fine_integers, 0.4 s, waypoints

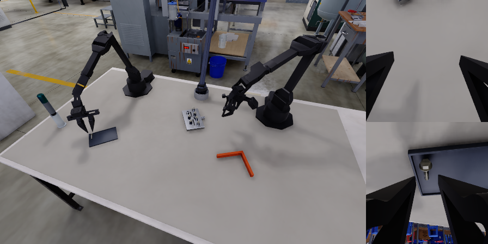R 542 -479 42, 38 31 -87, -63 78 0, 22. L 238 192 113, 1 -32 -95, -100 0 -1, 66. Camera 967 231 738, -66 -25 -71, -34 94 -2
54196,-47850,4180,-8871,24928,2326,2241,23808,19235,11337,20537,-20481,3405,6600

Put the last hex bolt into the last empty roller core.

54362,-48052,3585,-8666,24969,2216,2241,23807,19235,11335,20541,-20476,3403,6600
